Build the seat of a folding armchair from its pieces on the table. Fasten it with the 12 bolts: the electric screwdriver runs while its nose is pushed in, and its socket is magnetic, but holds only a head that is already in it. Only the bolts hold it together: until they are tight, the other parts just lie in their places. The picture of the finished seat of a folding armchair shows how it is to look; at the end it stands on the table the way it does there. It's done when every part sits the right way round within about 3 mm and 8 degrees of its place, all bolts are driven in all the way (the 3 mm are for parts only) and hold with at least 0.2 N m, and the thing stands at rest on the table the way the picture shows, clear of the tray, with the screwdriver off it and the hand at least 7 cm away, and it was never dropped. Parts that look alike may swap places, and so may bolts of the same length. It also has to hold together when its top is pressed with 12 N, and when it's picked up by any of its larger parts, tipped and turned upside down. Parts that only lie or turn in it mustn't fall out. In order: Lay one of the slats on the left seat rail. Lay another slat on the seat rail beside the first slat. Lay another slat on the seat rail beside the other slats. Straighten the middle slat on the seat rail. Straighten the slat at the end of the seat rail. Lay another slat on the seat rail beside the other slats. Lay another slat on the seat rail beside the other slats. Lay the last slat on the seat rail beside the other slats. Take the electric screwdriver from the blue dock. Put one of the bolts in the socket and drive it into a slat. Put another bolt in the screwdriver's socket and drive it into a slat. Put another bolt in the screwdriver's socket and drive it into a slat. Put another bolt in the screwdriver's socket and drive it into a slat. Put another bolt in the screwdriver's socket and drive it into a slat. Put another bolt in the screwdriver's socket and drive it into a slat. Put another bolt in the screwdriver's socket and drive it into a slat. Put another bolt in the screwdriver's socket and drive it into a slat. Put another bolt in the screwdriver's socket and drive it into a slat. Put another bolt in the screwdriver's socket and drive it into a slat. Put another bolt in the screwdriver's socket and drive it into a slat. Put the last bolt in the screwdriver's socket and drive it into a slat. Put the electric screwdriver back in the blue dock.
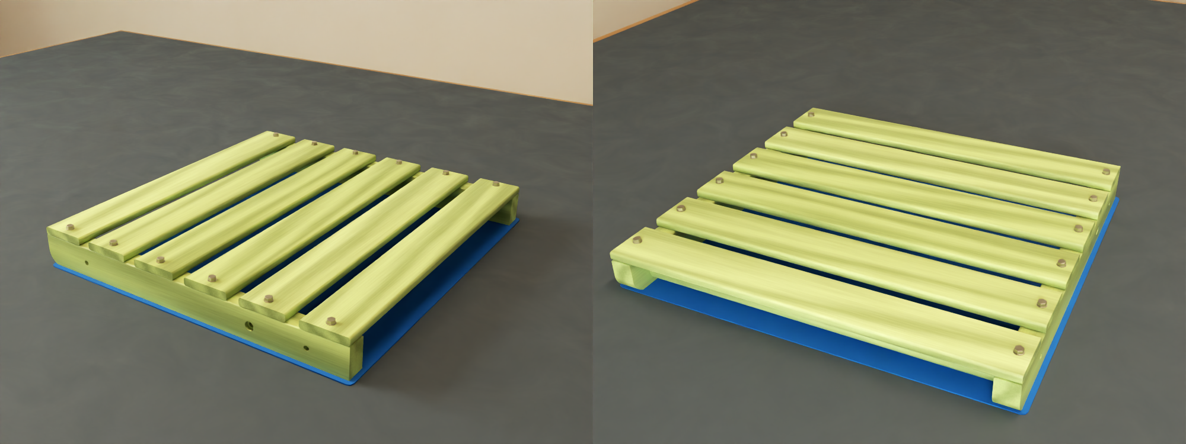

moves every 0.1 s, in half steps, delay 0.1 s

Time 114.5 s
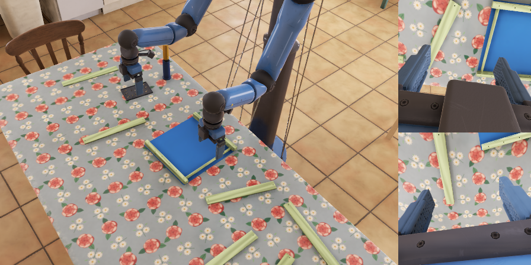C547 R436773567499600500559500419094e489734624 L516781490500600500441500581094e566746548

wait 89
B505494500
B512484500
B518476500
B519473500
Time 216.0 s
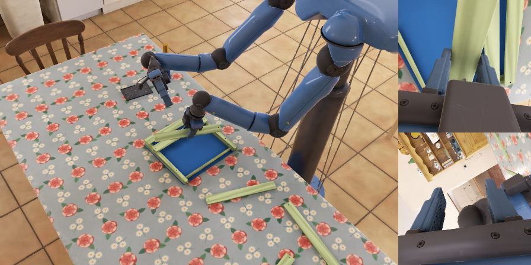C547 R473769542537516408523594525058e529767610 L494819547484598509456485588039e577778527

L497508545491464474500
L498504529494478486500
L500500513498490493500
hold
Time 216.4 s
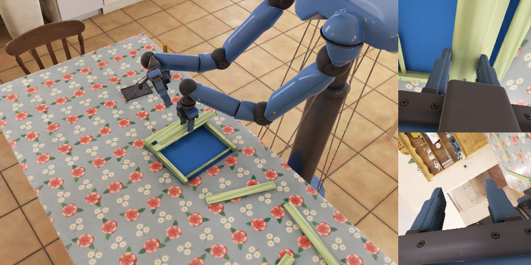C547 R473769542537516408524594525058e529767610 L492821556500600500435500576039e568773532

hold
hold
L500500500
hold
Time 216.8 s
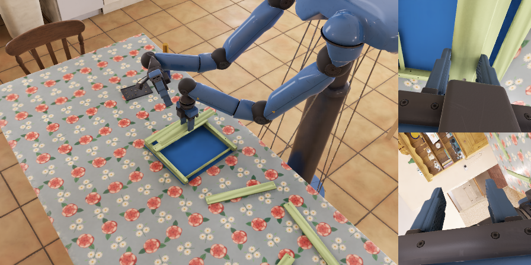C547 R473769542537516408523594525058e529767610 L493821556500600500435500576039e568773532

hold
hold
hold
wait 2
L500510500
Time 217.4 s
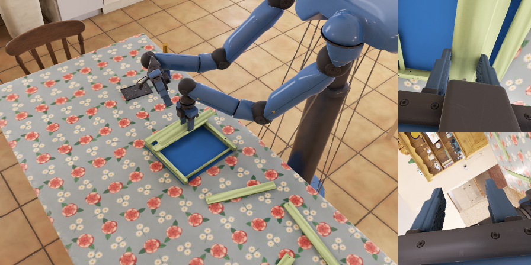C547 R473769542537516408523594525058e529767610 L493821556500600500435500576039e568773532

L502526501
L502546499
L499560498
L499560498
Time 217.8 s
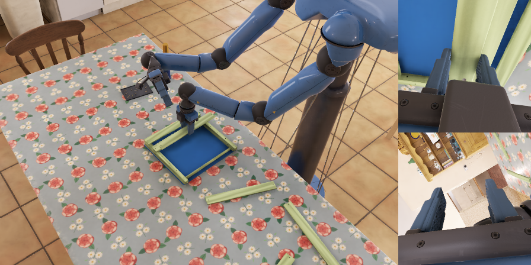C547 R473769542537516408523594525058e529767610 L493829556500600500435500576039e569773532

L501550498
L502538499
L502528499
L502520501
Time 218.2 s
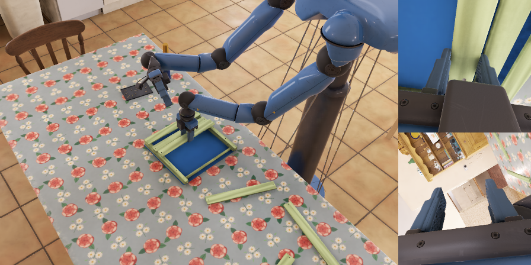C547 R473769542537516408523594525058e529767610 L493840555500600500435500576039e569773532

L502514501
L500510500
L499506502
L499506502
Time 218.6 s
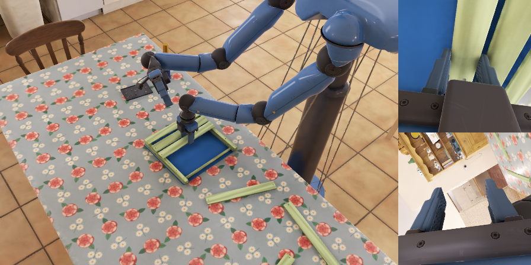C547 R473769542537516408523594525058e529767610 L493842555500600500435500576039e569773532

L501508502
L499508502
L498506501
L498502499
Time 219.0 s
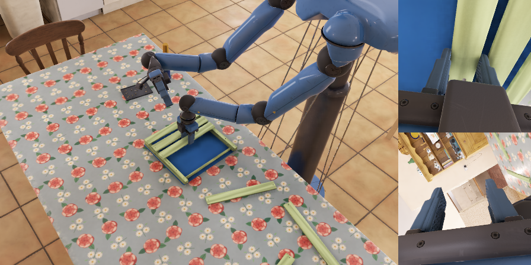C547 R473769542537516408523594525058e529767610 L493844555500600500434500576039e568773532

L502500499
L504502499
L503502503
hold
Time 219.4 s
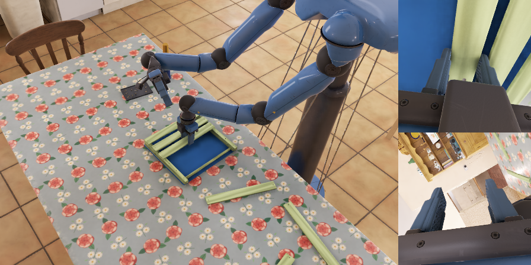C547 R473769542537516408523594525058e529767610 L493844555500600500435500576039e569773532

L499502504
L498504501
L500504500
hold
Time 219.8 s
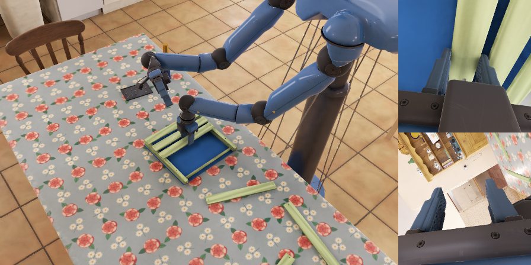C547 R473769542537516408523594525058e529767610 L493844555500600500434500576039e568773532

hold
L501506502
hold
hold
hold
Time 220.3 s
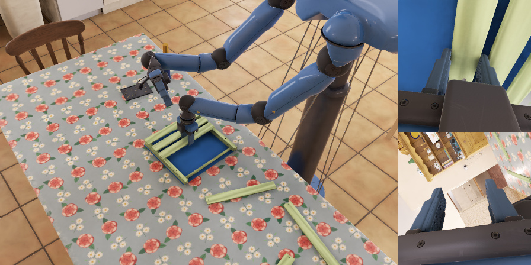C547 R473769542537516408523594525058e529767610 L493844555500600500434500576039e568773532

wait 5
L502502501
L502500501502502501500
L501498502
L499498504
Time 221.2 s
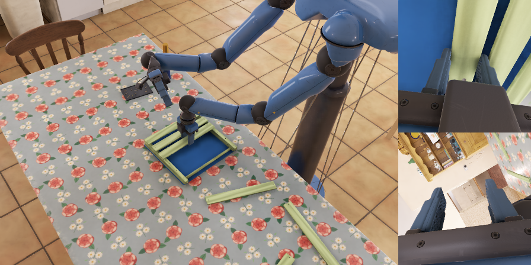C547 R473769542537516408524594525058e529767610 L493844555499600500435500576039e569773532

L499498502
L501500498
L502500499
L504500501
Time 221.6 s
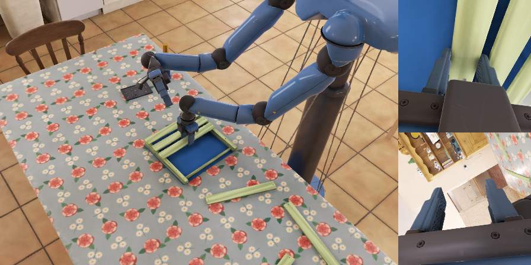C547 R473769542537516408523594525058e529767610 L493844555499600500435499576039e569773531

L503502505
L500502506
L499502504
L498502499
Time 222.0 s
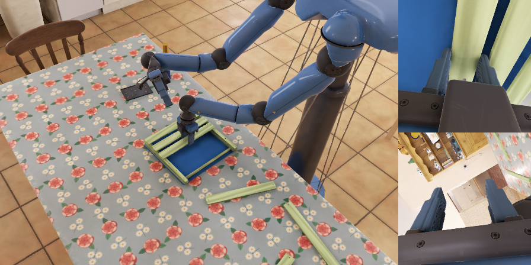C547 R473769542537516408523594526058e529767610 L493844555500600500435500576039e569773532

hold
L502502499
L503500503
L503502505
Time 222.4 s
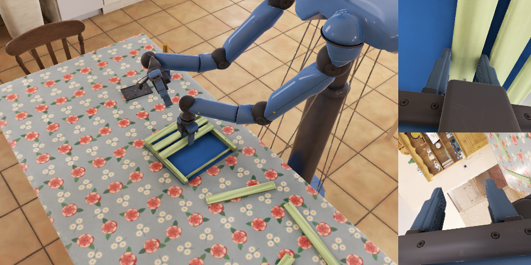C547 R473769542537516408524594525058e529767610 L493844555500600500435500576039e569773532

L500502506
L497502503
L498502501
L501502498
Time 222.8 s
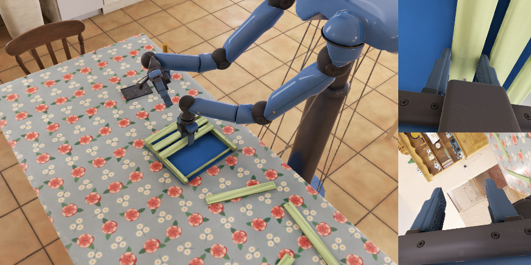C547 R473769542537516408523594525058e529767610 L493844555500600500435500576039e568773532

L502502499
L502504501
L501504502
hold
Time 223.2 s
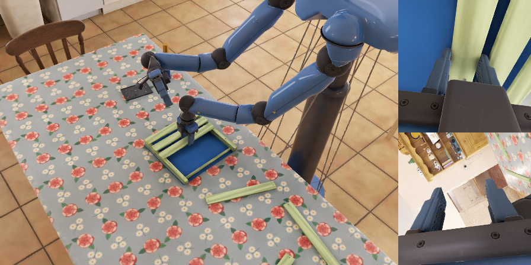C547 R473769542537516408523594525058e529767610 L493844555500600500435500576039e569773532

hold
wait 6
L501502502500502500500
L501498502
L499498502
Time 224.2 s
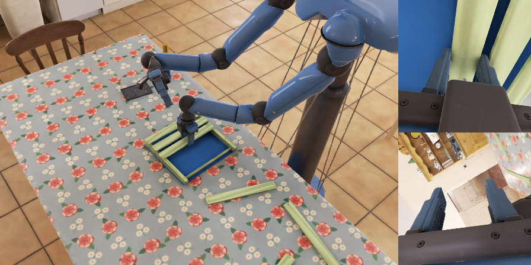C547 R473769542537516408523594525058e529767610 L493844555500600500435500576039e569773532

hold
L502498501
L503500503
L503500505
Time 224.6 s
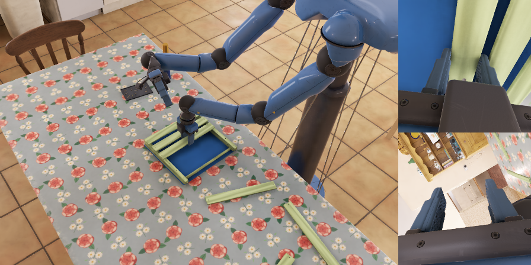C547 R473769542537516408523594525058e529767610 L493844555500600500435500576039e569773532

L502500507
L498500506
L497500503
L498500499
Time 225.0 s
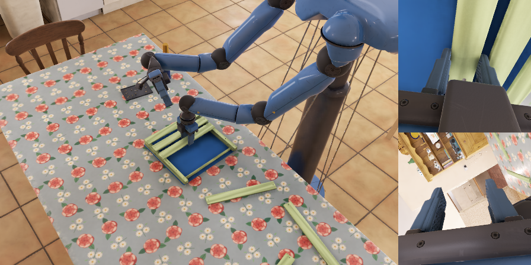C547 R473769542537516408523594526058e529767610 L493844555500600499435500576039e568773532

L502500499
L504500501
L505500506
L502500507
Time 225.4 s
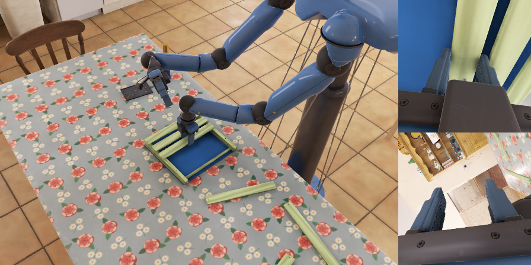C547 R473769542537516408524594525058e529767610 L493844555500600500435500576039e569773532

L498500506
L498500501
L499500498
L502500499
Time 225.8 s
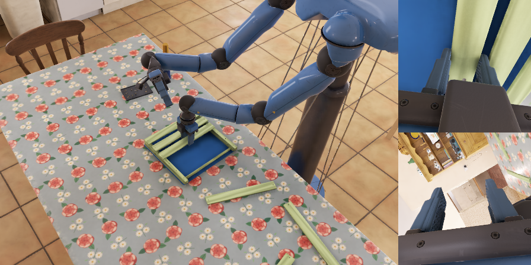C547 R473769542537516408523594525058e529767610 L493844555500600500435500576039e569773532

L504502501
L503502503
L501502502
hold
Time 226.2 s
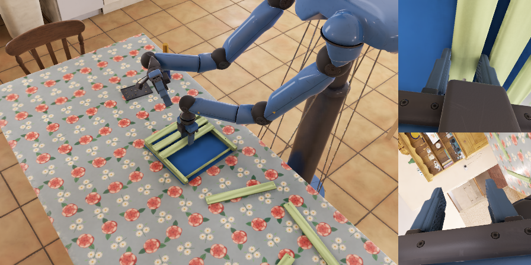C547 R473769542537516408523594525058e529767610 L493844555500600500435500576039e569773532

hold
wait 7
L501500502
L501498502
L502498501
